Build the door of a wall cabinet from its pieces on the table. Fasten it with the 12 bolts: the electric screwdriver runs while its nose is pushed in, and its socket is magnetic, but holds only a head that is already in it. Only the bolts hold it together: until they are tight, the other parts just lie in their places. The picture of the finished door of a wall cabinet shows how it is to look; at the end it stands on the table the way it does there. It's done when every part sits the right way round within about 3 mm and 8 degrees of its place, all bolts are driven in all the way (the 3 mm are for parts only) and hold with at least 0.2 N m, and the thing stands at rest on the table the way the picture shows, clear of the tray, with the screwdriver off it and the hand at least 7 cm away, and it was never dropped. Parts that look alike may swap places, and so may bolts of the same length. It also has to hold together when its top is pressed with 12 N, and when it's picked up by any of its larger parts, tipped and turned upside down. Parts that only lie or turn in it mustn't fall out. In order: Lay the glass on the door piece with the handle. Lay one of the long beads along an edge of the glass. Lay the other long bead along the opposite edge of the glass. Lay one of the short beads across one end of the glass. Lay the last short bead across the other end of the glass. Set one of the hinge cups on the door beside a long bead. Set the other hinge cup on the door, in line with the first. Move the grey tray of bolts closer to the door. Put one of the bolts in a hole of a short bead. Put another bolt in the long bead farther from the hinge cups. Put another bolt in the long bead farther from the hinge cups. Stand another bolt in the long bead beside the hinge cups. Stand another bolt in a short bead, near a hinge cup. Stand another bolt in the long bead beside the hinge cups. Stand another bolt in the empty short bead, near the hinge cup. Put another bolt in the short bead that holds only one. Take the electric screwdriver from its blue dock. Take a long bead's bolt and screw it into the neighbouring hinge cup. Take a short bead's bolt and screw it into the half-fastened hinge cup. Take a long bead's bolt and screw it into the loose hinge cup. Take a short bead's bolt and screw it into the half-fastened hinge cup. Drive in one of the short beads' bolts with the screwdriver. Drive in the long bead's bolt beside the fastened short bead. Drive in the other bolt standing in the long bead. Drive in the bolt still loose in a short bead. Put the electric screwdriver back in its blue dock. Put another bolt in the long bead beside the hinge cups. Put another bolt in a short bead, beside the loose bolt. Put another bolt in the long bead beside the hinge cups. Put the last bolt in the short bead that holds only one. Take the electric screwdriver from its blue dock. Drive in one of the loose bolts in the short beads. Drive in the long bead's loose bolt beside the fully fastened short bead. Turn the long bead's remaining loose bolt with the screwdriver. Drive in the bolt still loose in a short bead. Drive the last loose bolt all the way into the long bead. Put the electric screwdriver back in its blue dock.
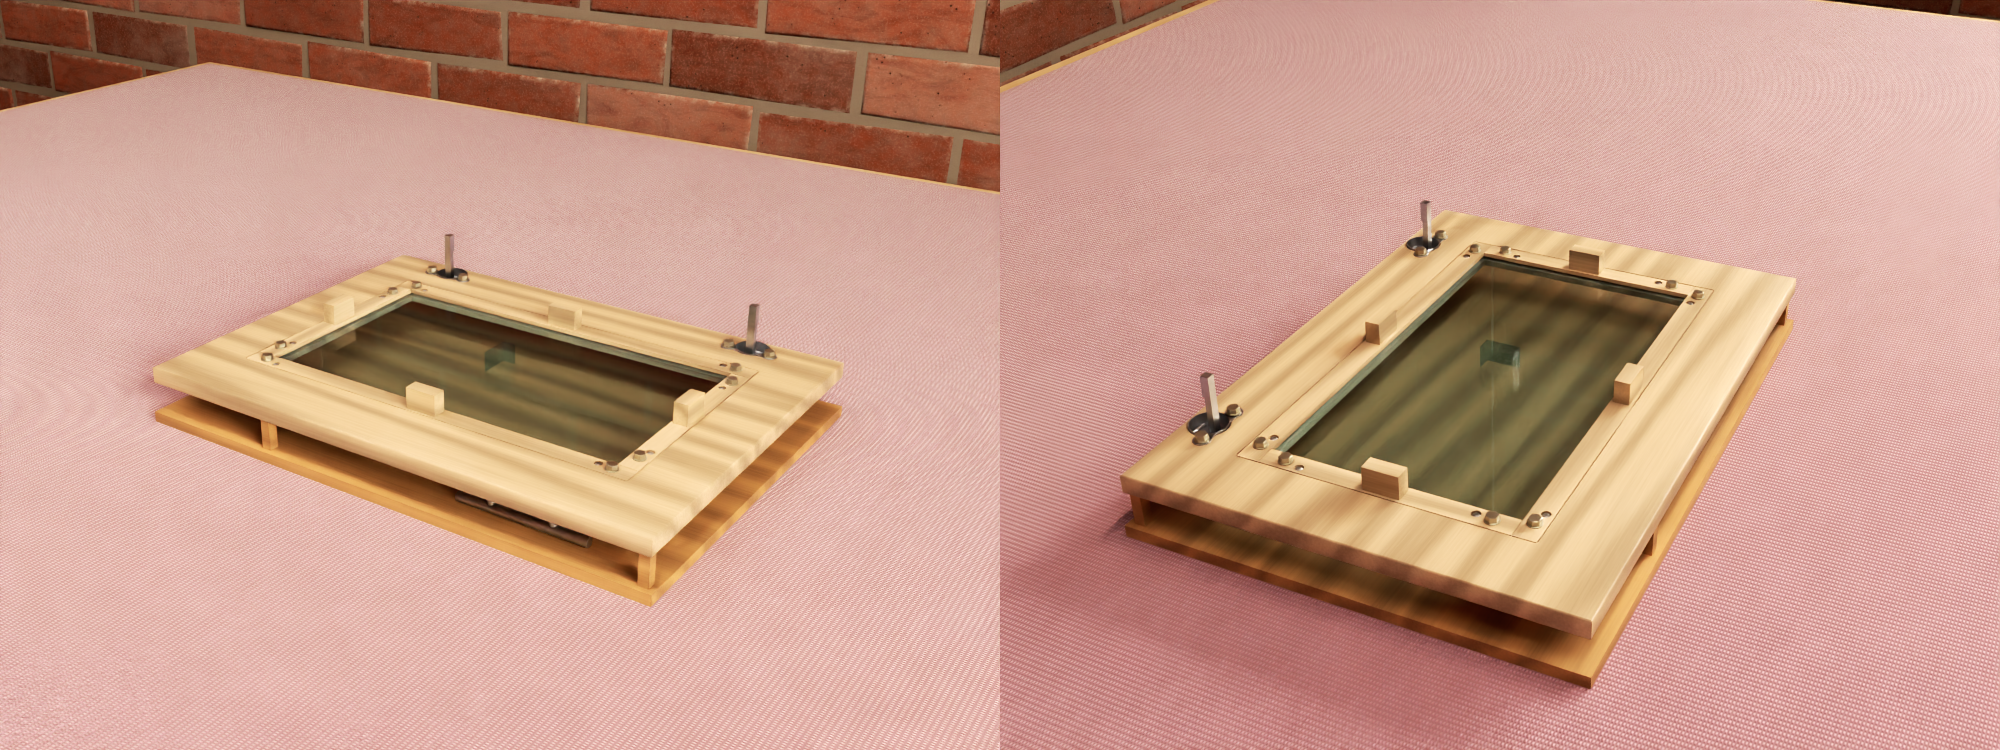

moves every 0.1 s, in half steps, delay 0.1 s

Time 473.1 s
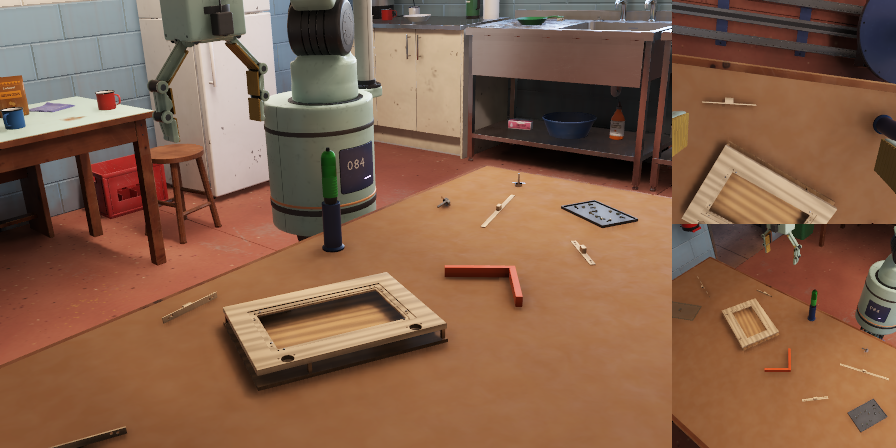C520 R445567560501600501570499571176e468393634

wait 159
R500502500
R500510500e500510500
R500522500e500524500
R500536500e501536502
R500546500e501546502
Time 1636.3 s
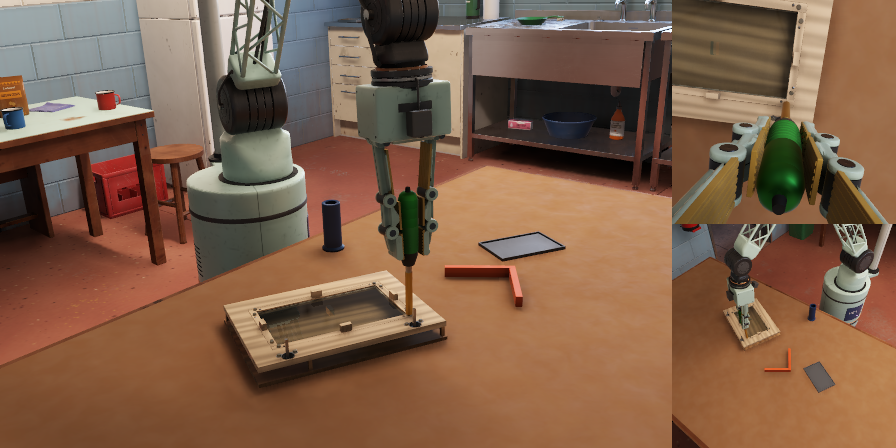C520 R524601501502600493593500535031e485437587

hold
hold
R500498500
hold
hold
hold
R500498500
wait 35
R500496500
R500494500
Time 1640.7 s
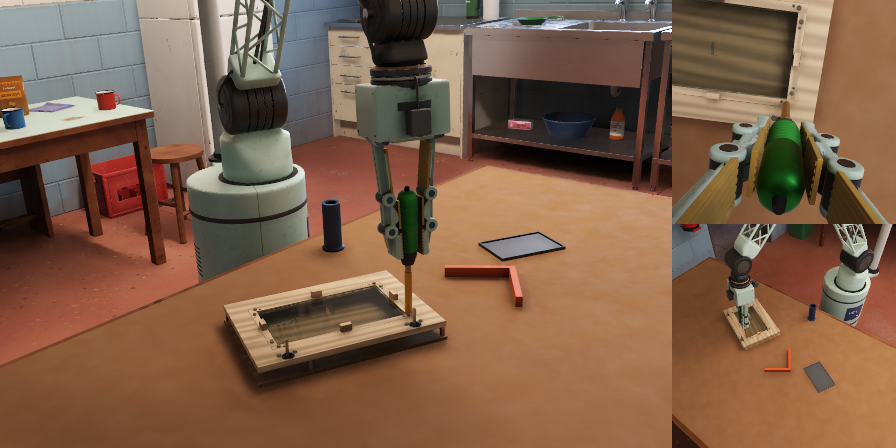C520 R524600501503600493593500535031e485437588

R500486500
R500474500
R497460503
R493450506
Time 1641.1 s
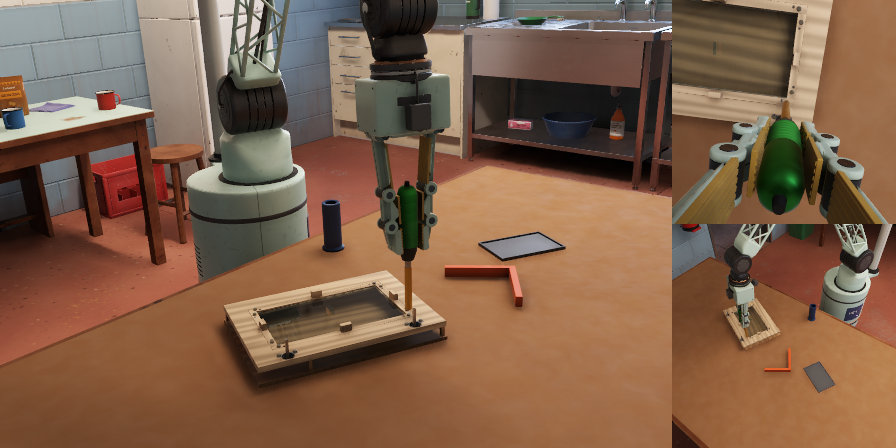C520 R524597501503600493593500535031e484436589

R482446511
R468444520
R458450527
R458454529
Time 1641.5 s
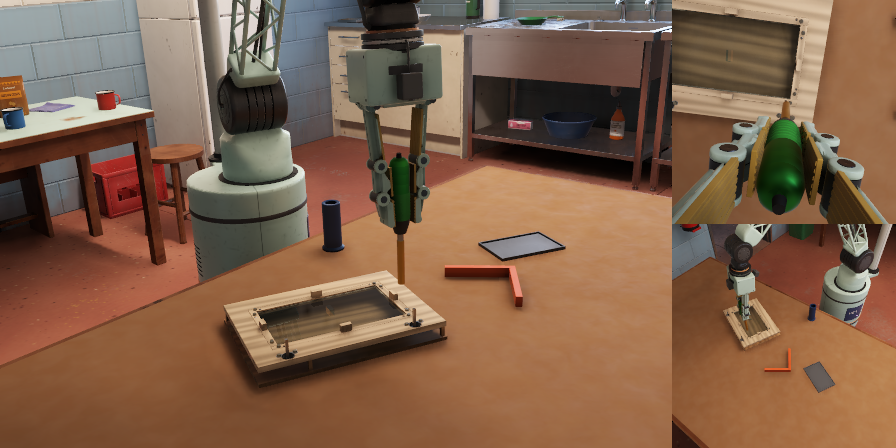C520 R520586503503600492593500536031e479431597

R467464522
R477474513
R487486506
R496494501
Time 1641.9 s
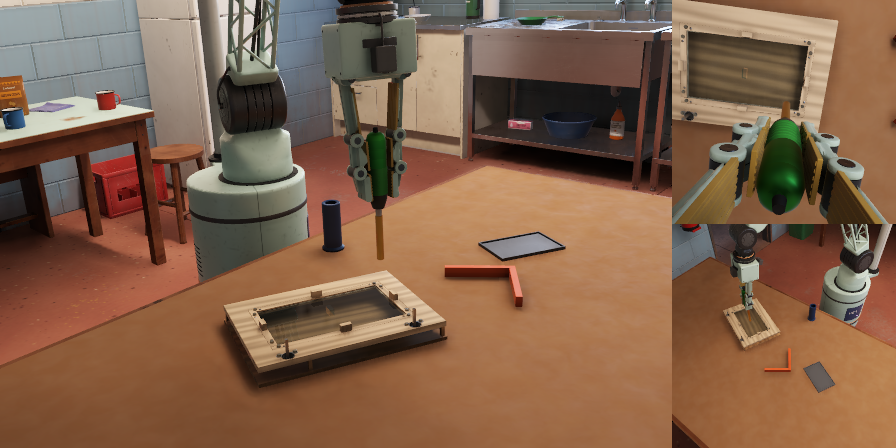C520 R513578508503600492593500535031e473426605

hold
hold
hold
hold
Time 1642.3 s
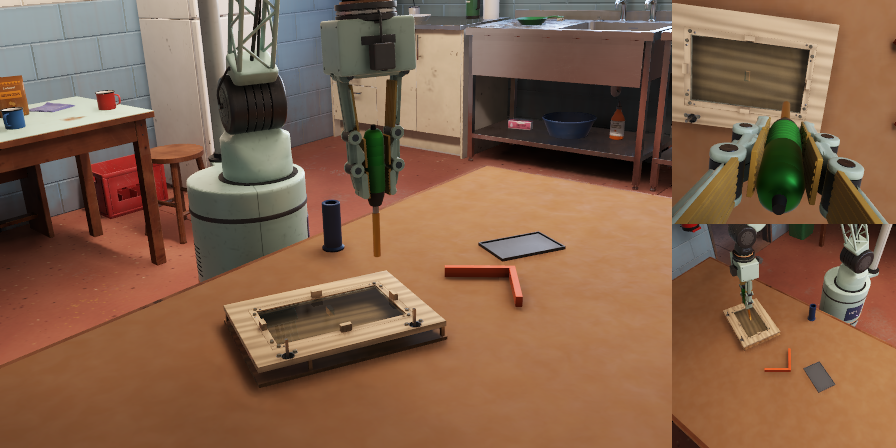C520 R512578508503600493593500536031e473426605

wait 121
R498498501
B504503500
B512507500
B522512499
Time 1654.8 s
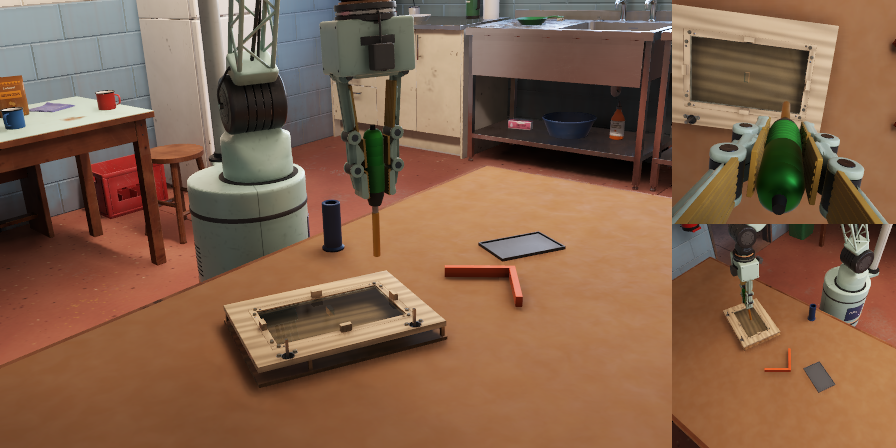C520 R513578510503600493593500536031e473426606

B531517499
B539522499
B546525499
B551528499
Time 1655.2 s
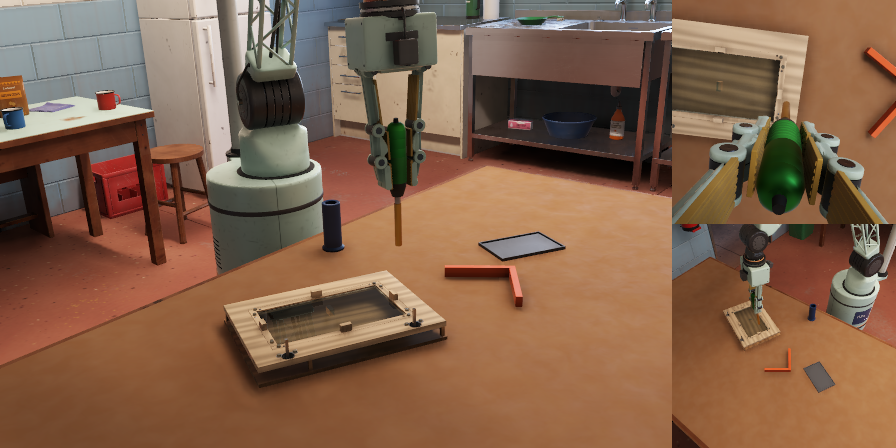C520 R526578523503600493594500535031e487426619

B555531499
B558532499
B559533498
B558533498
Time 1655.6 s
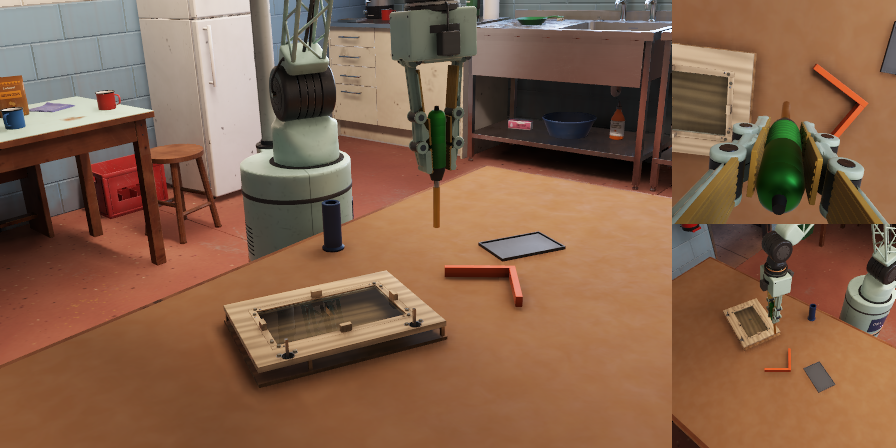C520 R543578540502600493594500535031e502426634

B557532499
B554530499
B548527499
B542524499
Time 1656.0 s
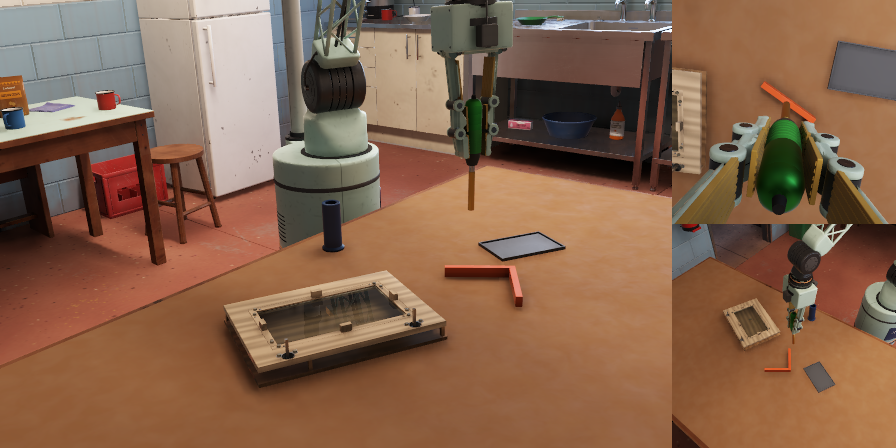C520 R563578562502600493594501535031e525426659

B535520499
B527515499
B518510499
B509505500
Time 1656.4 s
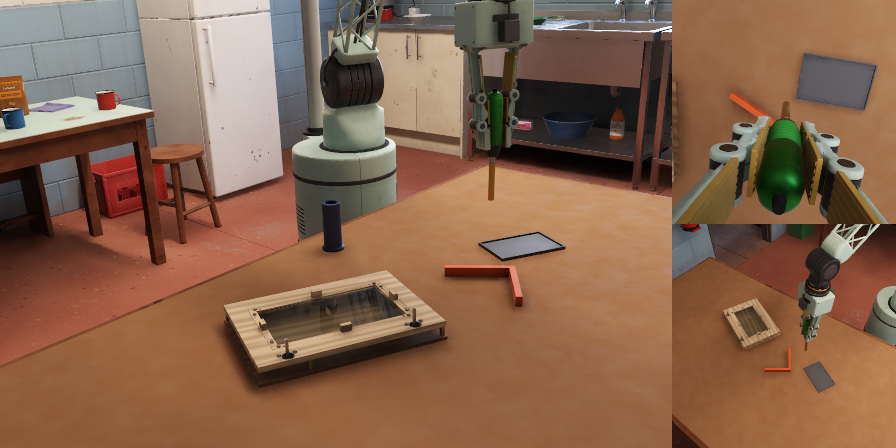C520 R572578571502600492594501534031e534426667

hold
hold
hold
hold
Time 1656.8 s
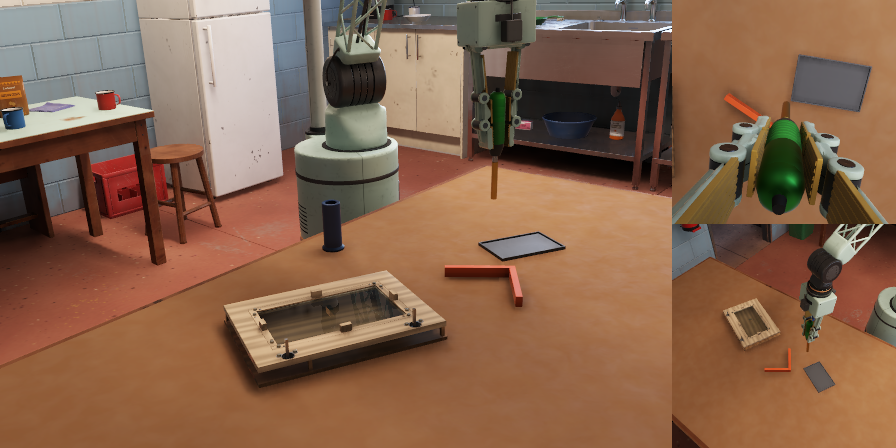C520 R573578572503600493594500534031e535426669

hold
hold
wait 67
R498498501
R488494503
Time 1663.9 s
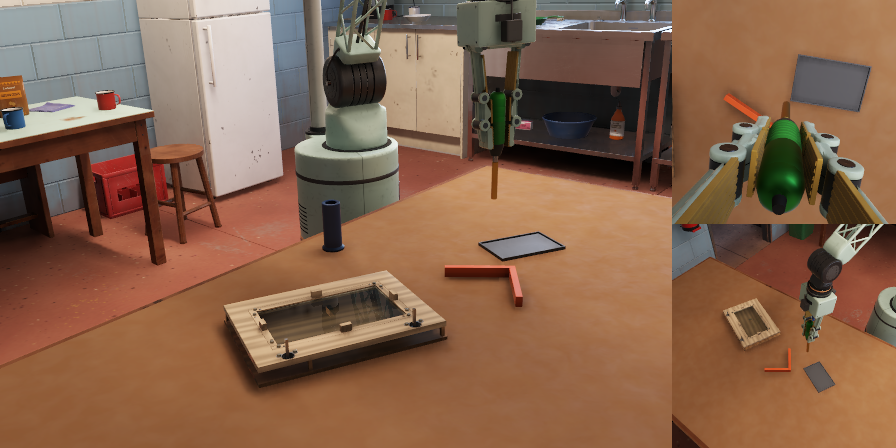C520 R573578572502600493594500534031e536426669

R473490508
R448490515
R425494520
R413496523
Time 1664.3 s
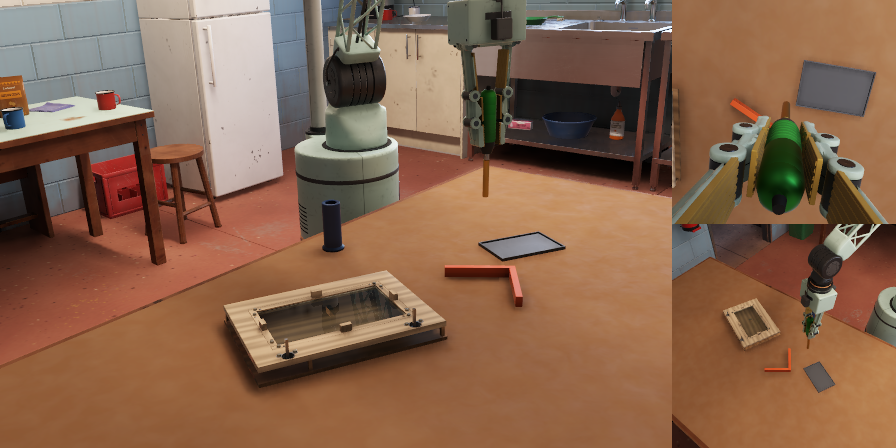C520 R568577574503600493594500534031e532424672

R411496524501500502500
R410498526
R411500524
R412498521501498504500
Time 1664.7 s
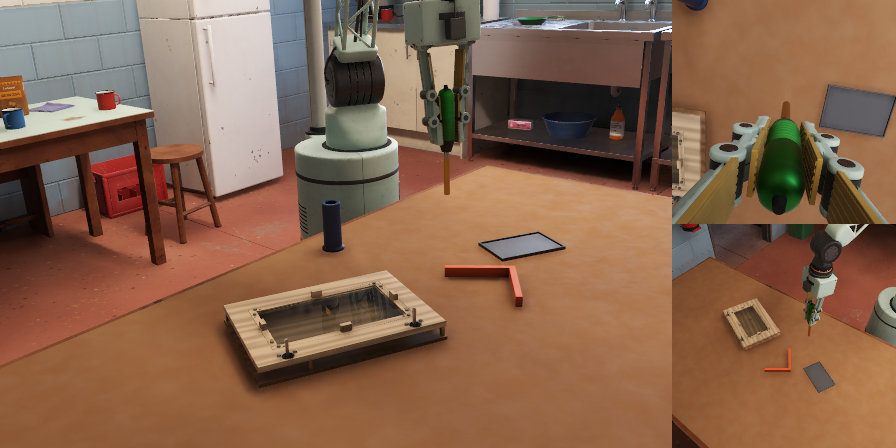C520 R546577580504600492594499535031e521420679

R412496521
R415496523
R416498525
R412500526
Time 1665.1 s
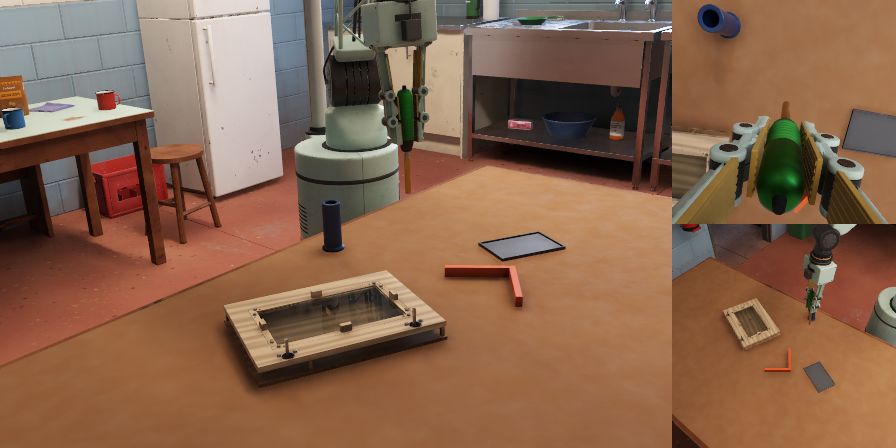C520 R528576584505600492593498536031e514418685

R410500526
R409496523501500504500
R410494520
R414496519
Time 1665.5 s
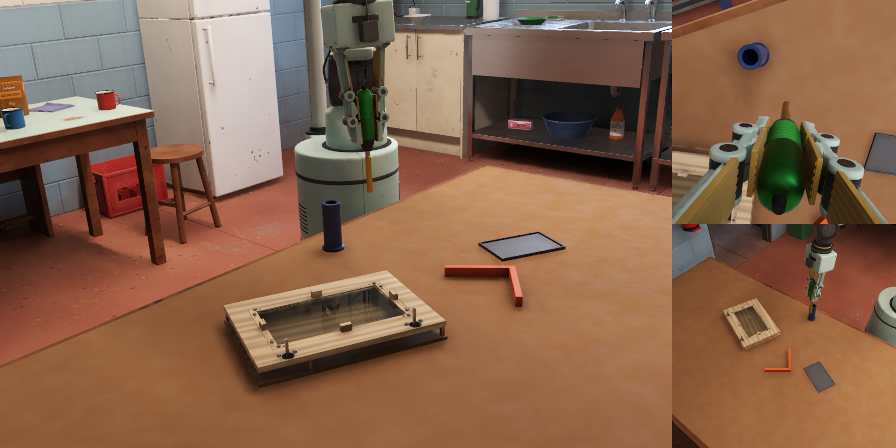C520 R508576590505600492593498536031e508417689

R423500516
R447506511
R473510506
R492508502
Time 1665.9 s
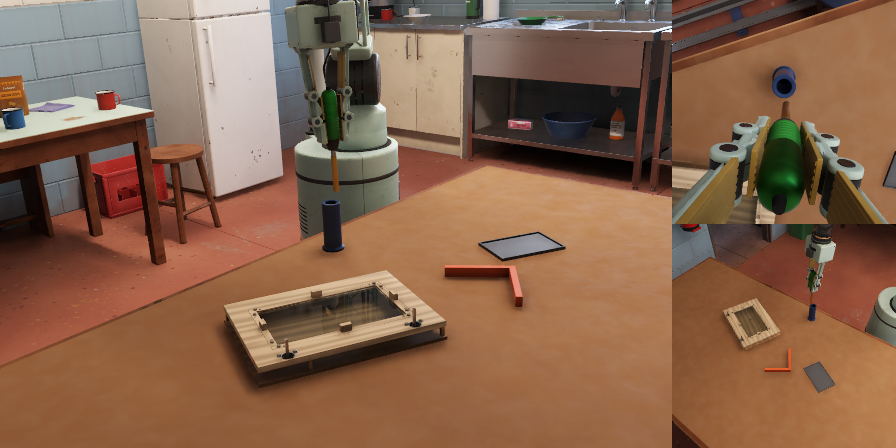C520 R494577593505600492593498536031e504417690

hold
hold
R500498500500498500500
hold
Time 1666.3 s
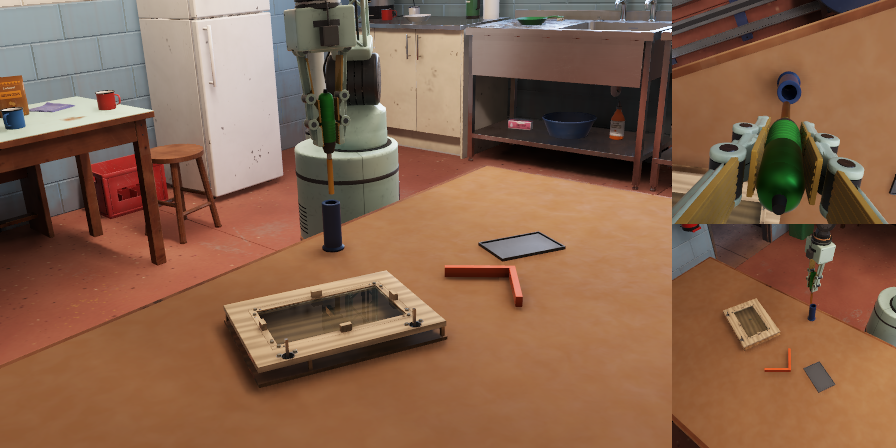C520 R494578593503600493593500536031e504417689

hold
hold
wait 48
R499502504
R496506509
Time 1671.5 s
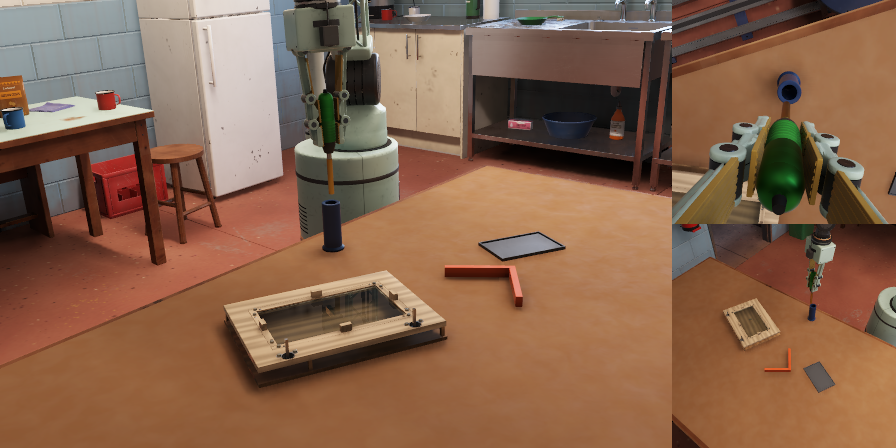C520 R494578594503600493593500537031e504417689

R496514514
R497520520
R498524515
R500524508
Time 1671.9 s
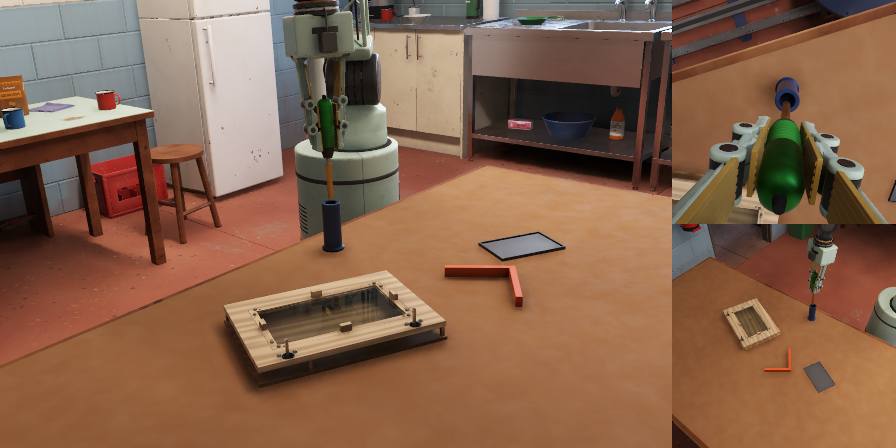C520 R493582597504600493593499537031e504417689

R502532499
R502544499
R502558499
R500568500
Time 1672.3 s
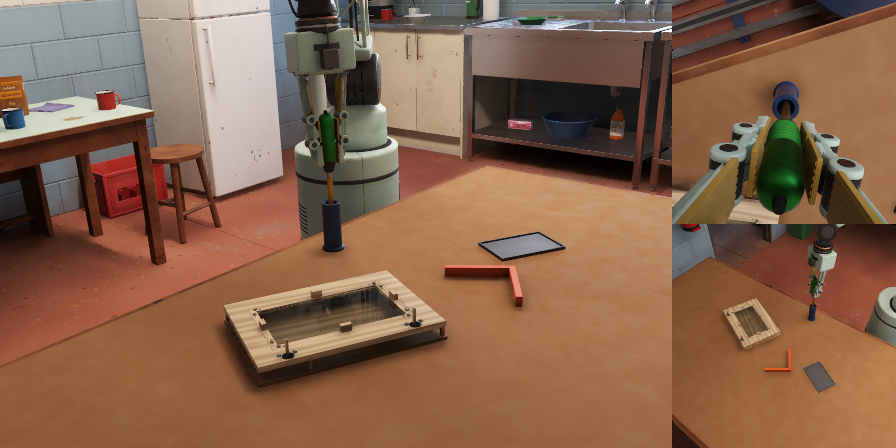C520 R494590597503600493593499537031e503418684

R500564500
R499552502
R499534502
R499522502
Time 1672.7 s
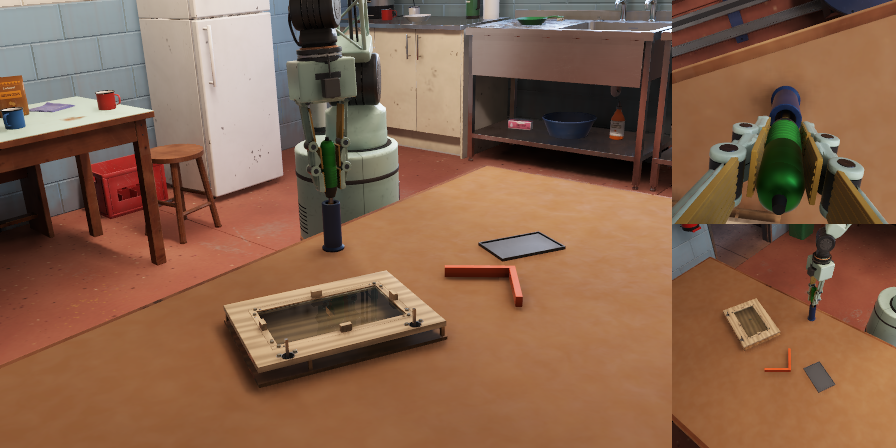C520 R494604597503600493593499537031e501423672

R499512502
R498512501
R498510501
R500506500
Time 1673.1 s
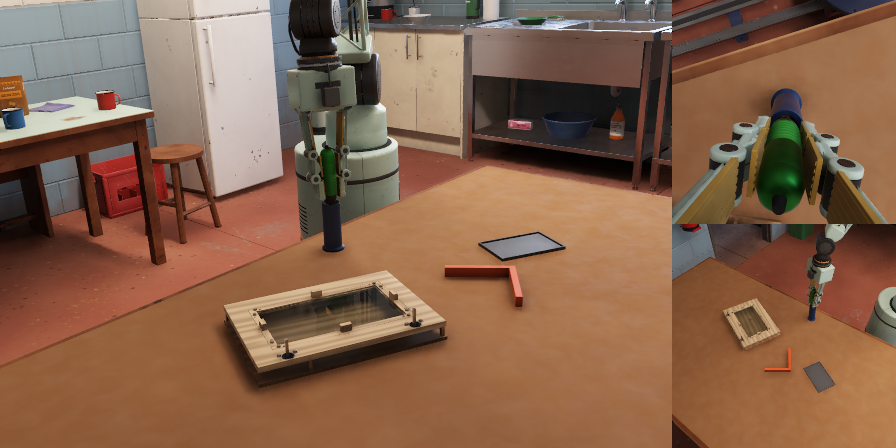C520 R493607597503600493593499537031e501424669

R500502500
hold
hold
hold
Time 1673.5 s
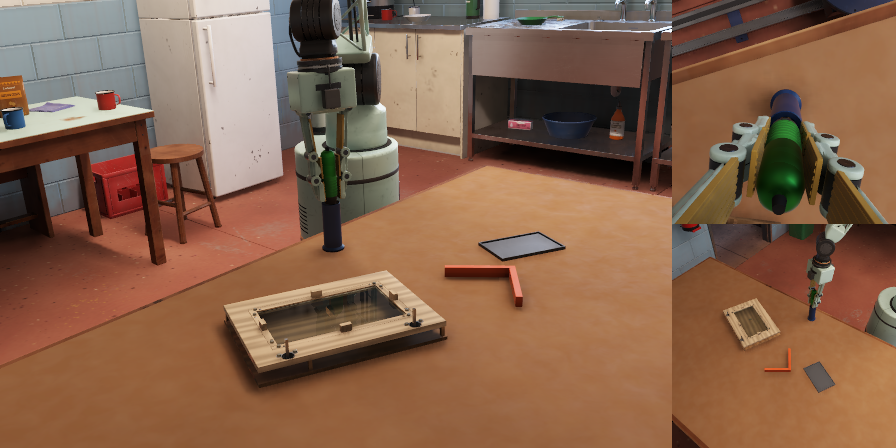C520 R493608597503600493593499537031e501424668

hold
hold
R500502500500500500524
hold
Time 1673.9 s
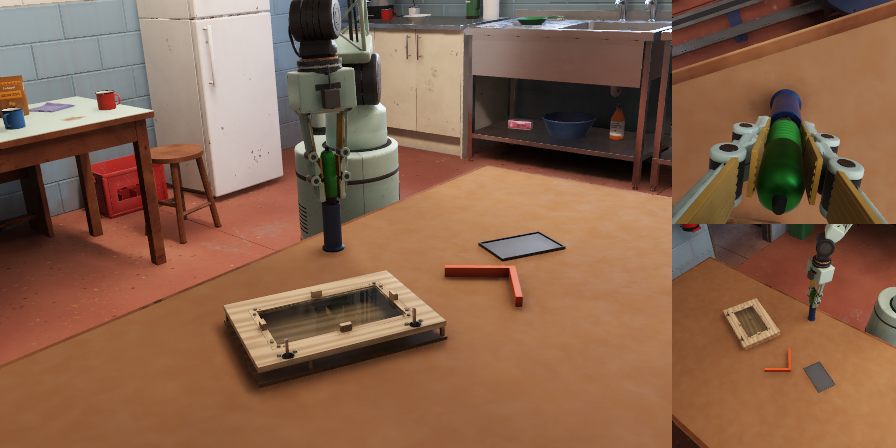C520 R493608597504600493593499537032e500425668

hold
hold
R500498500
R500490500
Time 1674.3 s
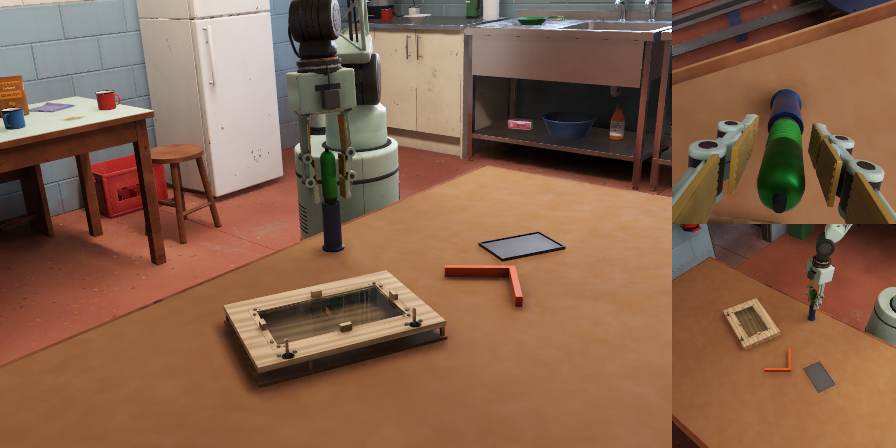C520 R493608597504600493593499537055e500425668

R500478500
R500454500
R500430500
R500414500
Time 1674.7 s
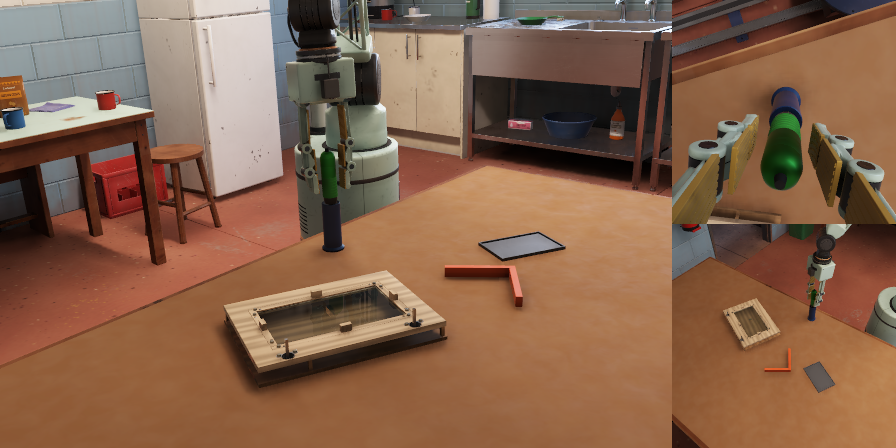C520 R493598597504600492593499537055e502421677

R502410499
R501410498
R500414500
R499434498
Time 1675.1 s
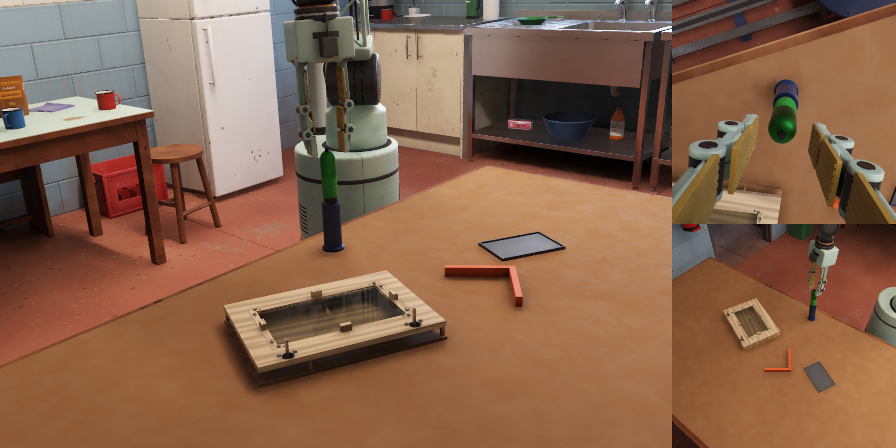C520 R493579597503600492593500537055e504416692

R499458498
R499484498
hold
R500500500
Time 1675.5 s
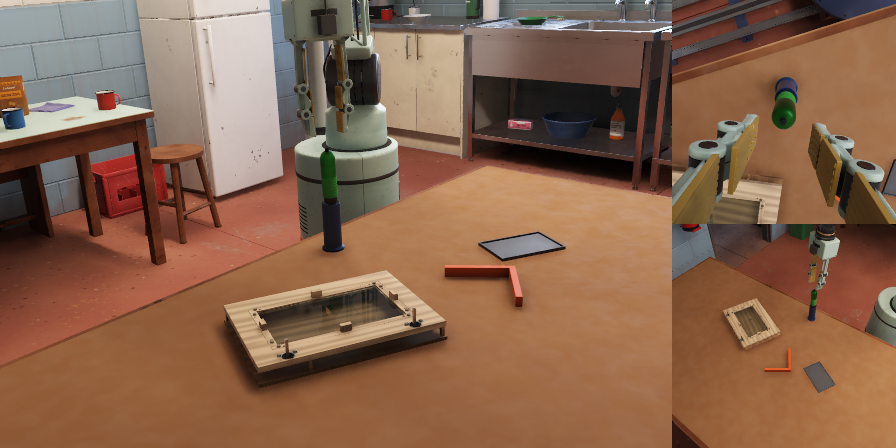C520 R493573597504600492593499537055e505415696

hold
hold
hold
hold
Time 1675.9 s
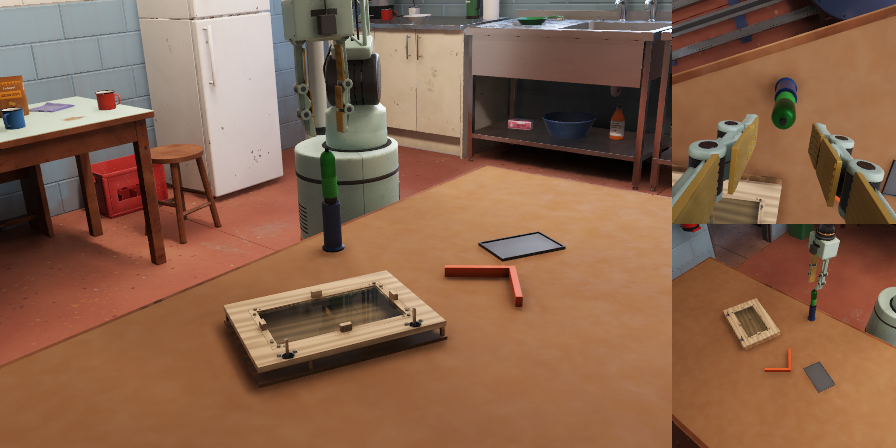C520 R493573597504600493593499537055e505415696

hold
hold
hold
hold
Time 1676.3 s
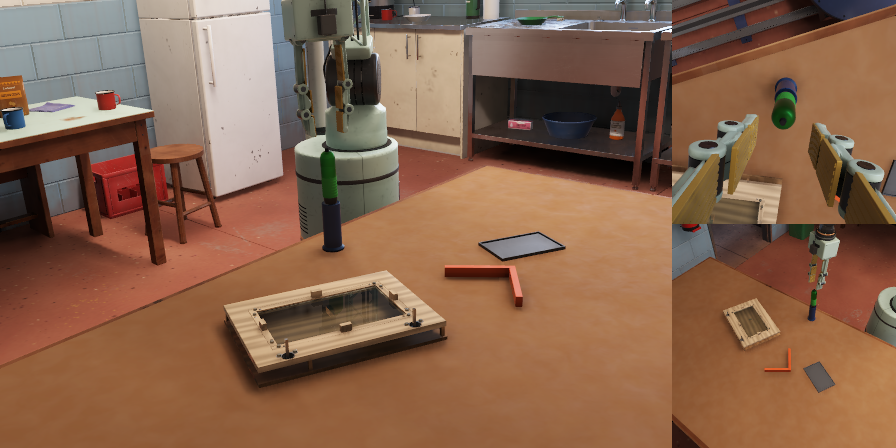C520 R493573597504600493593499537055e505415695

hold
hold
hold
hold
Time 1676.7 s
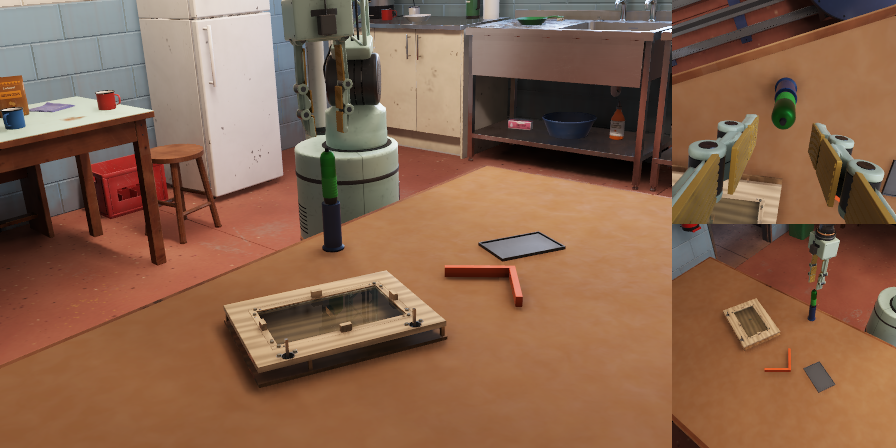C520 R493573597504600493593499537055e505415695

done
